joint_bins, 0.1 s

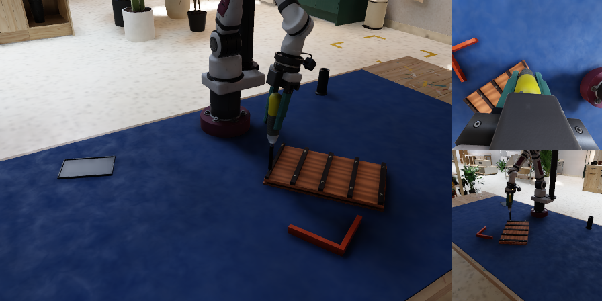R joints 2 13 117 -32 59 83, 332 -61 181, 0 -21 -98, -100 0 0, 33. Camera 1036 -634 653, -72 45 -53, 52 85 1

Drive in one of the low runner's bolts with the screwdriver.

128 128 128 128 127 128 73
